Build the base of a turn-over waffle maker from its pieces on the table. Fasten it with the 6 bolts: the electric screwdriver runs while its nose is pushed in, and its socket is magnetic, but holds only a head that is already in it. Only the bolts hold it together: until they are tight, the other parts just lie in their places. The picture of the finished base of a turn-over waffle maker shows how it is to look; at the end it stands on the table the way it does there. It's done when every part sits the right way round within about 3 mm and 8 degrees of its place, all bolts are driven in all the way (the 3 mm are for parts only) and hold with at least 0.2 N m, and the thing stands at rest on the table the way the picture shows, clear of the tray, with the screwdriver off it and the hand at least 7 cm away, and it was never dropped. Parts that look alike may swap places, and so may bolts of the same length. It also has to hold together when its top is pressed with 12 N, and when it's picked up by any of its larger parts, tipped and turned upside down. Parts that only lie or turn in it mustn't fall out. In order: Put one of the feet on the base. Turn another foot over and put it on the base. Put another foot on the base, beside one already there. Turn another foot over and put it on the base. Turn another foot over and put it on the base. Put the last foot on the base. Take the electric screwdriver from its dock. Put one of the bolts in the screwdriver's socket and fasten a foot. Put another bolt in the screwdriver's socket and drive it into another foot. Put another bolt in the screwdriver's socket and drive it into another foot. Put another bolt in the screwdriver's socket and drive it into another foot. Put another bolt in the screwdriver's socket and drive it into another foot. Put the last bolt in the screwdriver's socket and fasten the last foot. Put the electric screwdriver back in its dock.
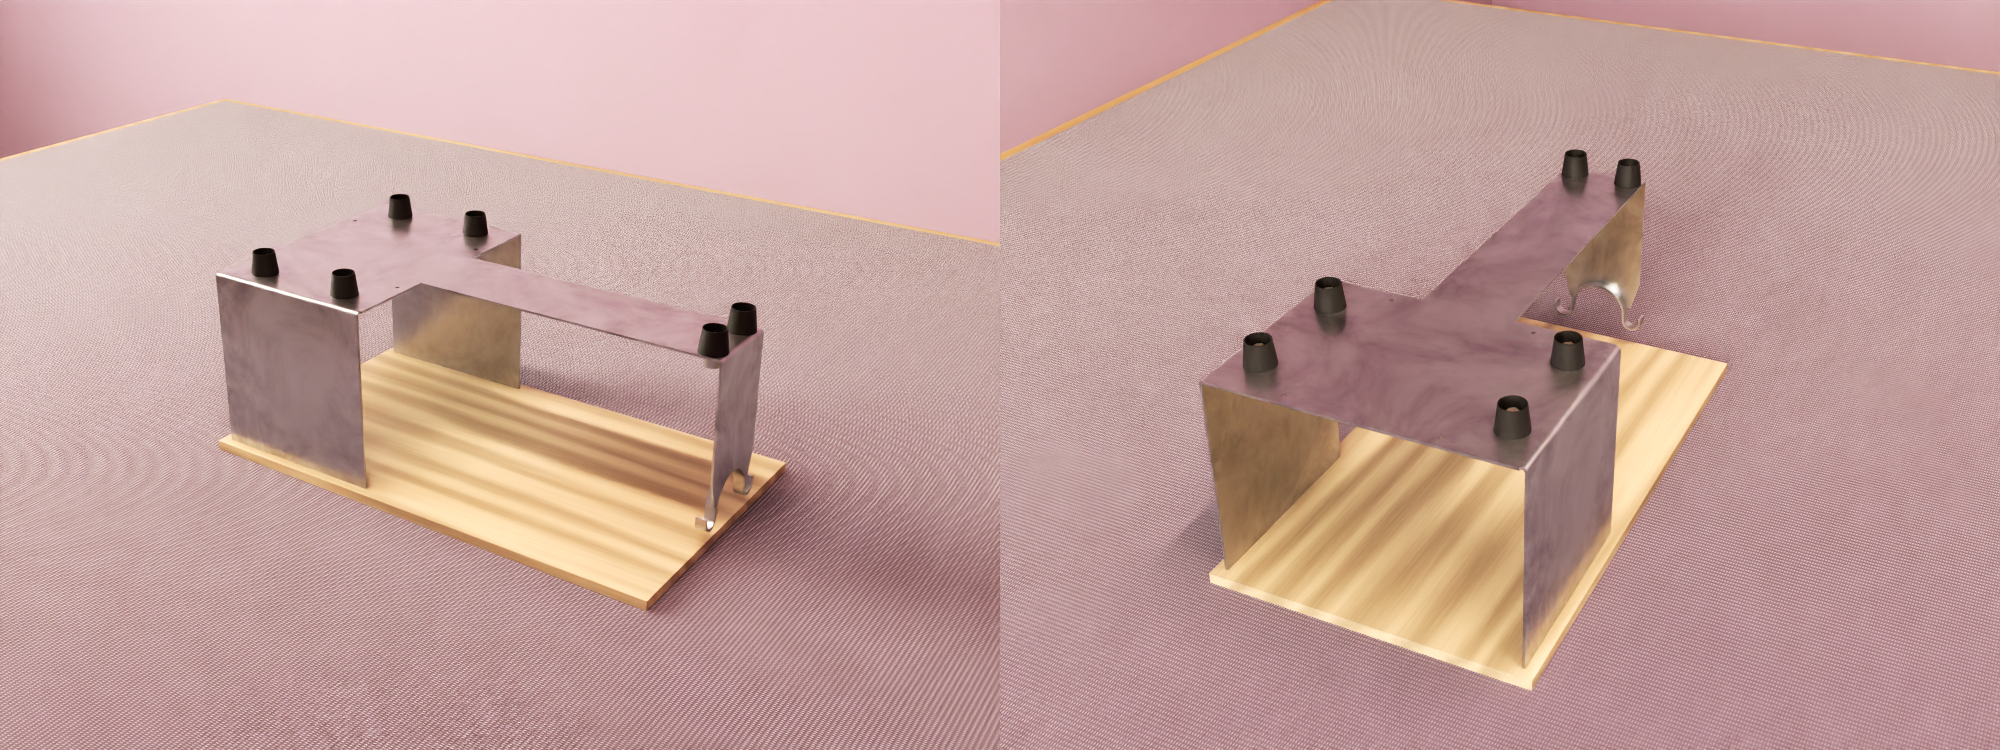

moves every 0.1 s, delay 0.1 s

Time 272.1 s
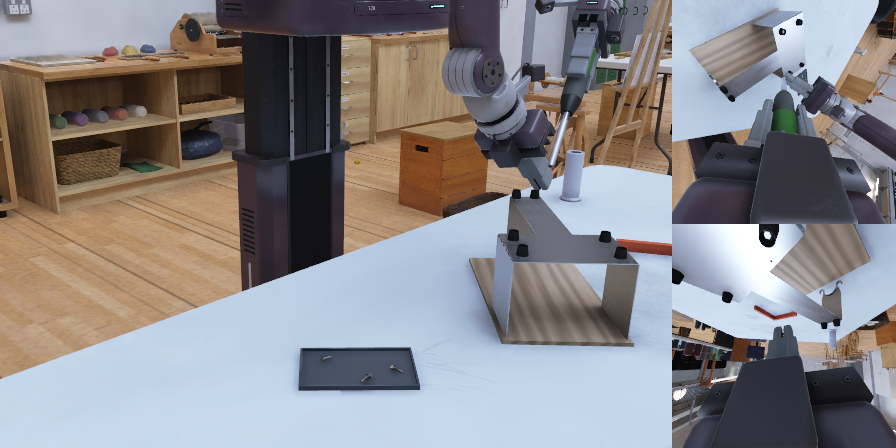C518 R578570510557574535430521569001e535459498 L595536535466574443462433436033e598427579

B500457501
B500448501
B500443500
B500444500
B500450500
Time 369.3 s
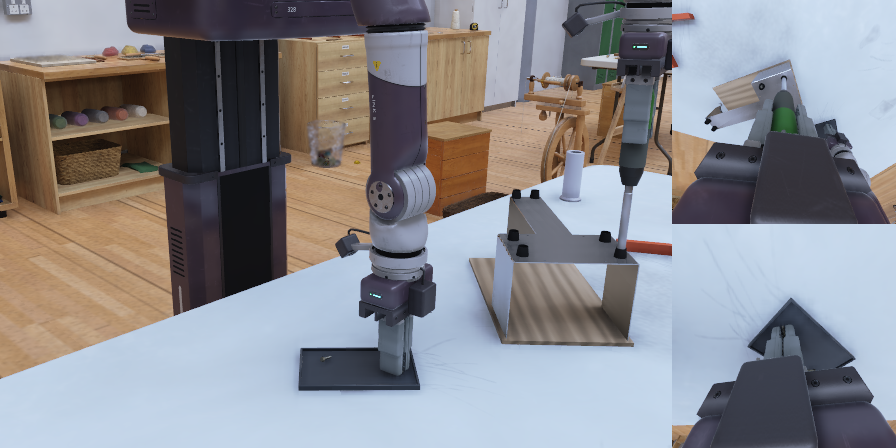C518 R519615452500600500440500420006e508489462 L596546477503600498448500415033e563445522

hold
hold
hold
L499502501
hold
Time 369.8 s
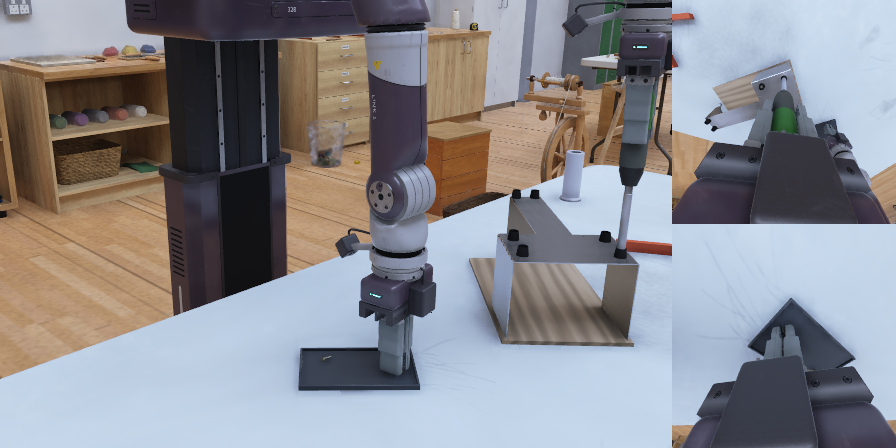C518 R519615452500600500440500420006e508489462 L596546477503600498448500415033e563445522

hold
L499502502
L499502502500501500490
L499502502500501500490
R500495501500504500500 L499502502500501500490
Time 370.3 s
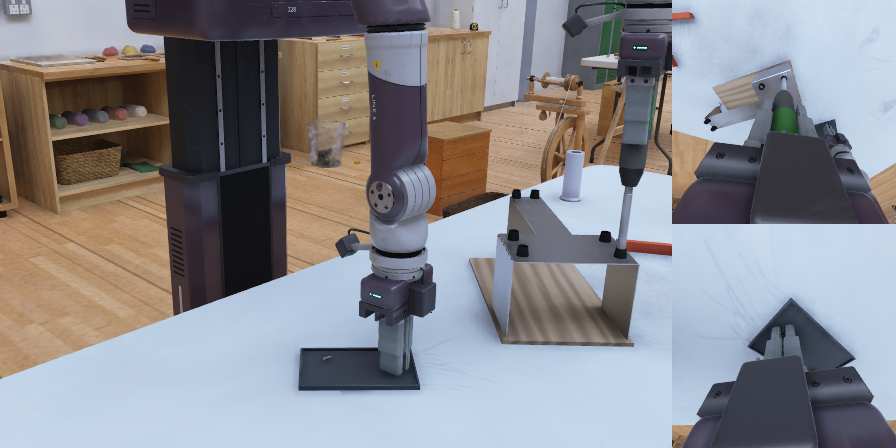C518 R519615452500600500440500420006e508489462 L596546477503600498449500414033e563445522

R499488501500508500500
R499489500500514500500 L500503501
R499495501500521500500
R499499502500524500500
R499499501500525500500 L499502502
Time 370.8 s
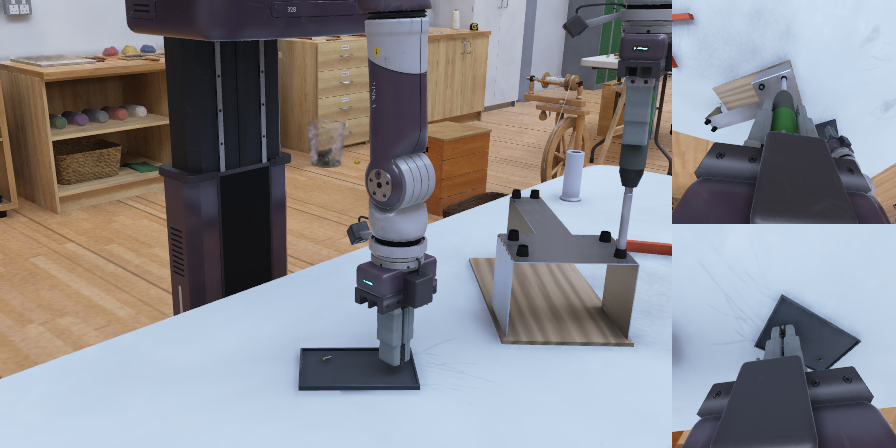C518 R519612452500600500422500438006e509486461 L596547477503600498448500415033e563445521

R499499501500525500500 L499501502
R499500501500525500500 L499499502
R499500501500525500500 L499498502500498500500
R499500501500524500500 L499498502500496500500
R499503501500518500500
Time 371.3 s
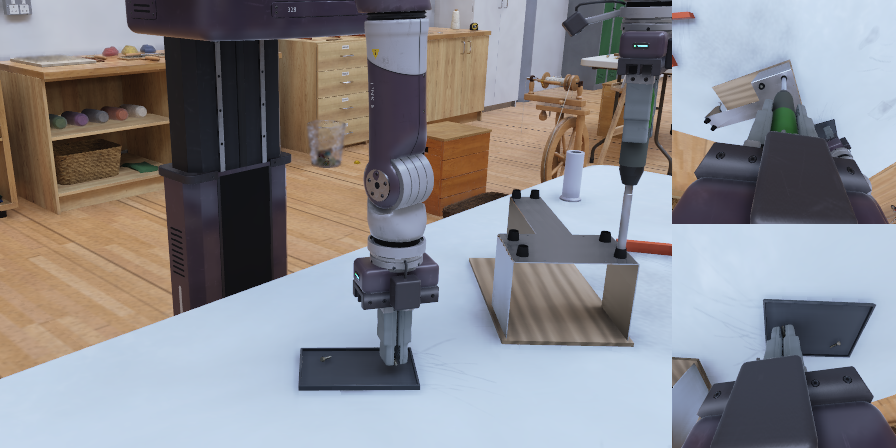C518 R518612452501600500402501481006e509486461 L596546477503600498450499414033e563444522

R499508501500510500500
R499507501500504500500
R500504501499501500504
hold
L500499501
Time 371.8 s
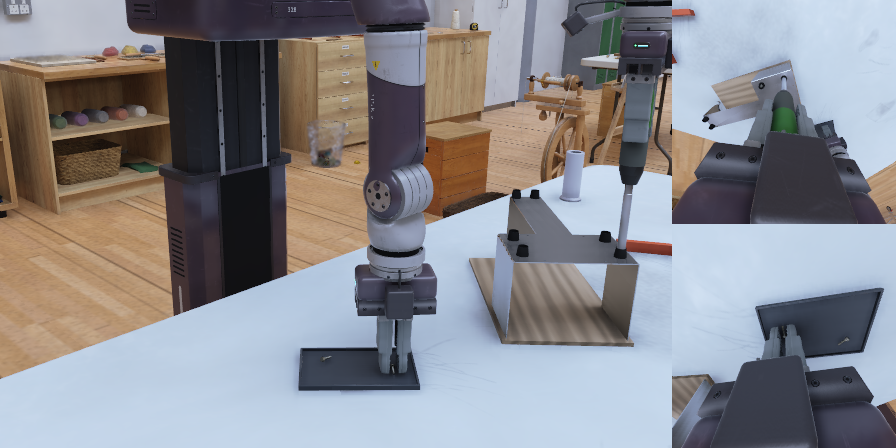C518 R518615452500600500400500495010e508489462 L596546477503600498451499413033e563444522

R500499500500500500500
hold
R499494499
R500487496
R501485491
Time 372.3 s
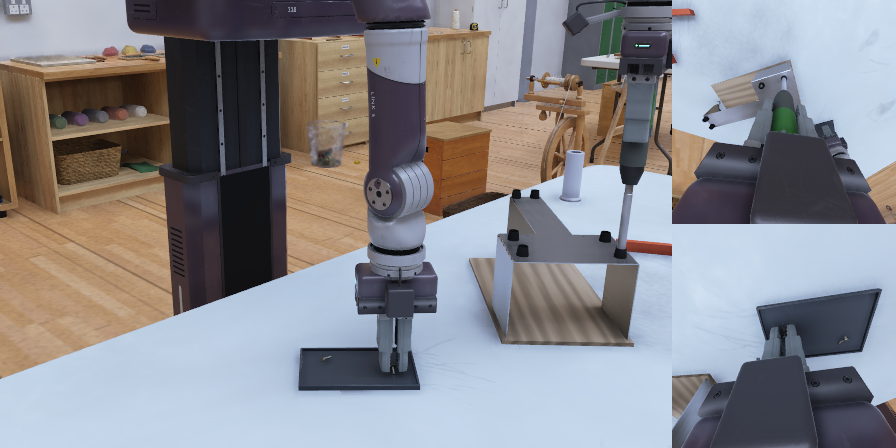C518 R518613452500600500400500495010e508488462 L596546477503600498451499413033e563444522

R501488488
R500493491
hold
hold
hold
hold
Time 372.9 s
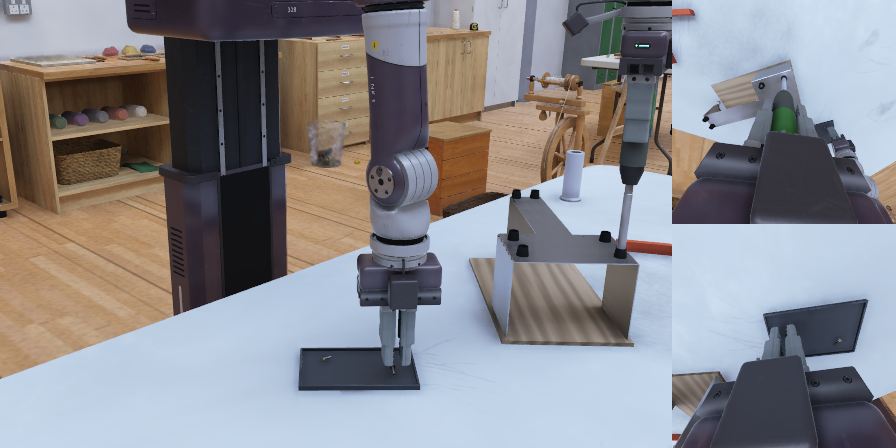C518 R519609447500600500400500495010e507484459 L596546477503600498451500413033e563444522

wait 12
L499498501
L499496501
L499495501
L499494501
hold
hold
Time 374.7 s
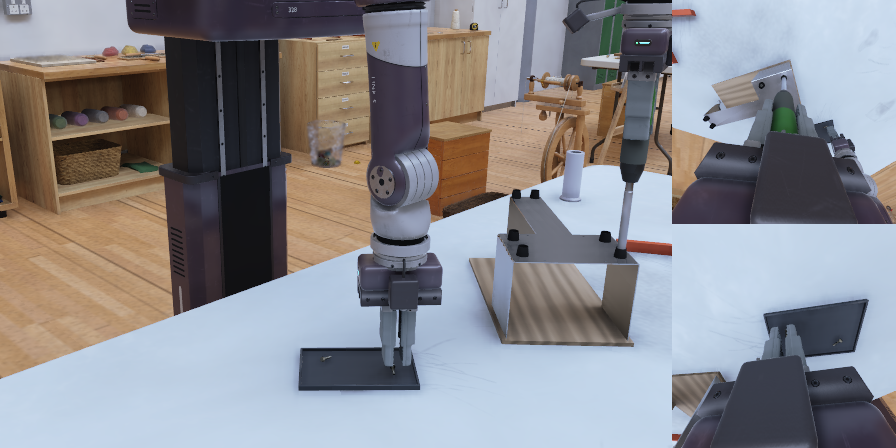C518 R519609447500600500400500495010e507484459 L596545477503600498451500413033e563444522

hold
hold
hold
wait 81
R499502501
R498507502500502500500
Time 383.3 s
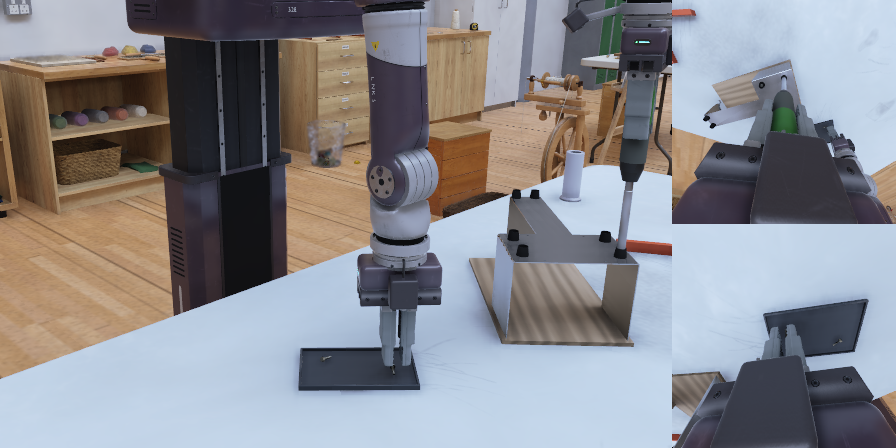C518 R519610447500600500400500495010e507484459 L596545477503600498451500413033e563444522

R498510503
R499509502500501500500
R500506501
R500504501
R499502501
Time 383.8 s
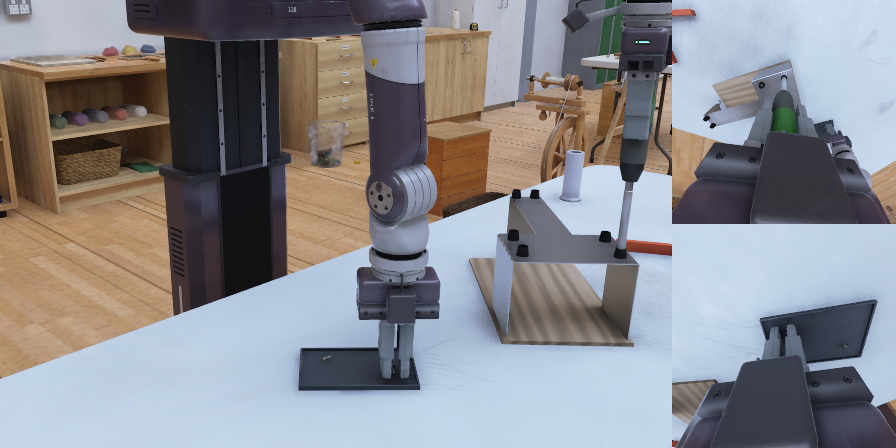C518 R519614448500600500400500497010e507489460 L596545477503600498451500413033e563444522

R499501501
hold
hold
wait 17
R500499501500501500497
hold
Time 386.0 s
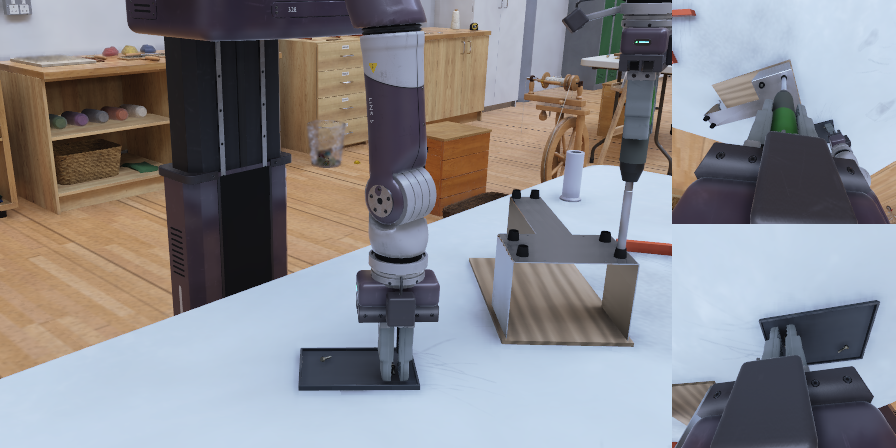C518 R518615448500600500400500497010e506490460 L596545477503600498451500413033e563444522

R499499501500500500497
hold
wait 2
R500500501
R500501501500500500508
R499503501
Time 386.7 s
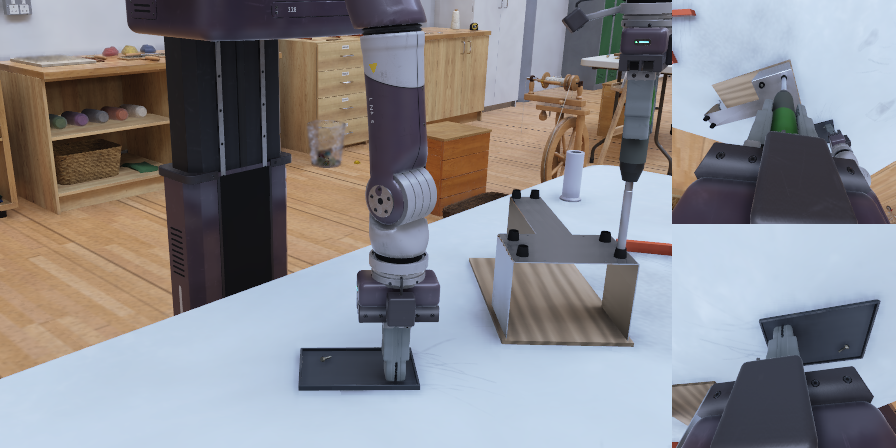C518 R519615448500600500400500497002e507490460 L596545477503600498451500413033e563444522

R499504501
R499505501
R499506501
L499499500
R499507501
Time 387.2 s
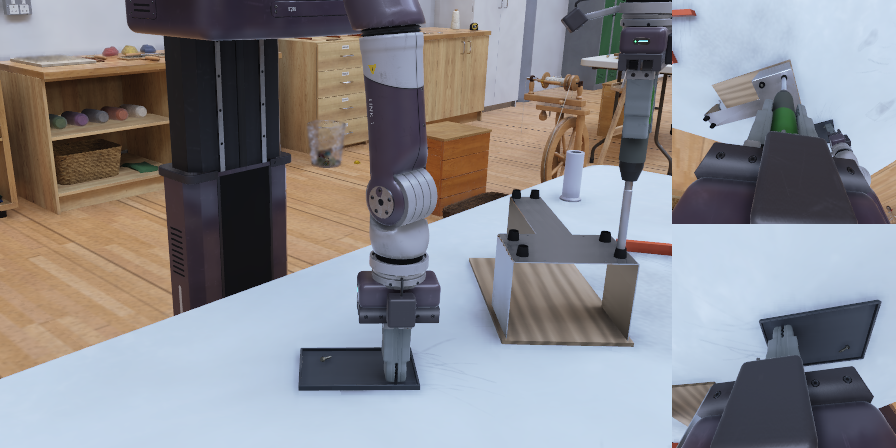C518 R519615448500600500400500498002e506491460 L596545477503600498451499413033e563444522

R499506501
R499503501
R499498501
R499490501
R499483501
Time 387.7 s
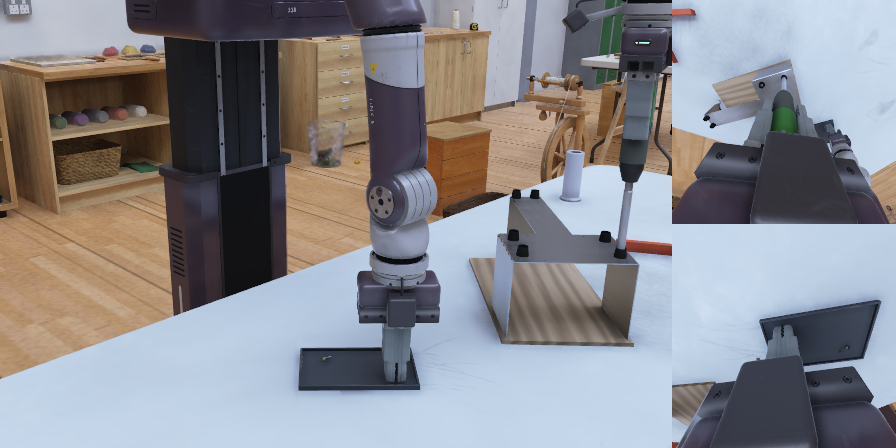C518 R519615448500600500400500497002e507490460 L596545477503600498451500413033e563444522

R499480501
R499483502
hold
R500498501500500500500
hold
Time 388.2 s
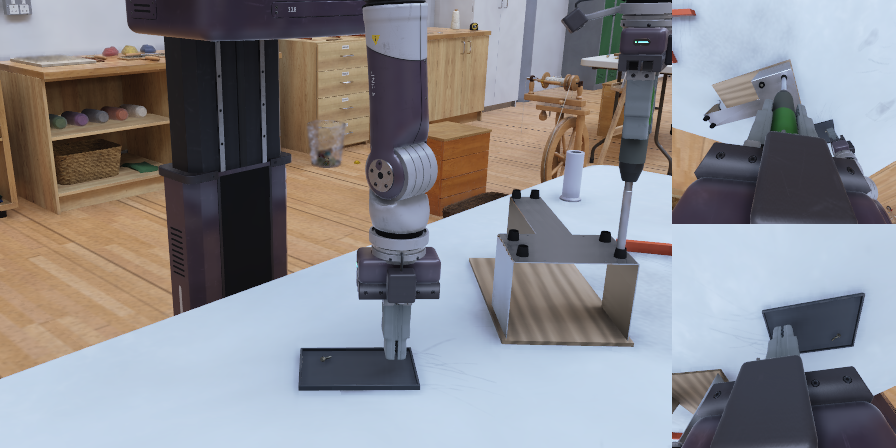C518 R518608448500600500400500498002e507482459 L596545477503600498451500413033e563444522

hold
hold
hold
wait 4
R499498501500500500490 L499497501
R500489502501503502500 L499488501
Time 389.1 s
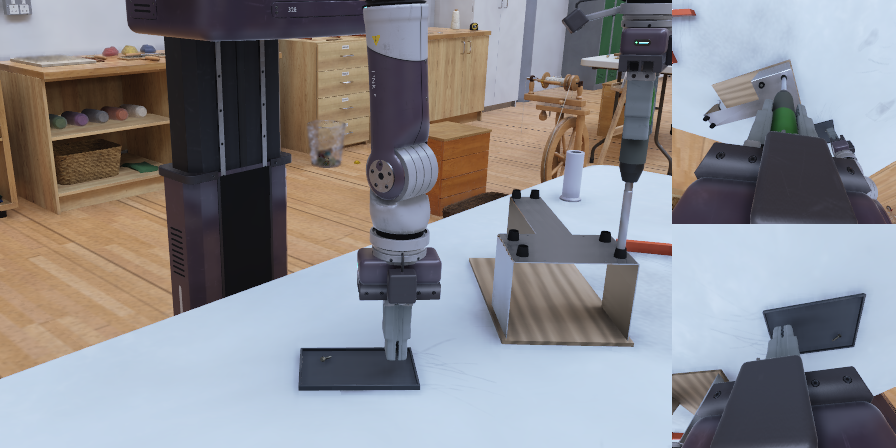C518 R519608448500600500400500498002e507482459 L596545477503600498451500413033e563444522

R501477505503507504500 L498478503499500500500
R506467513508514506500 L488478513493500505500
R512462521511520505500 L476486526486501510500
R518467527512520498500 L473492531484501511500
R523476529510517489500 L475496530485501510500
